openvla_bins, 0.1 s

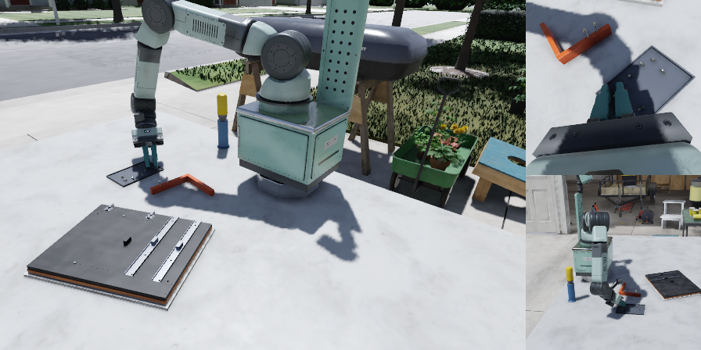R -363 -34 1085, 21 95 -24, -94 14 -30, 13. Camera 527, 3 -88 -48

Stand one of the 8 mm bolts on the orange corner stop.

128 128 128 128 128 128 27
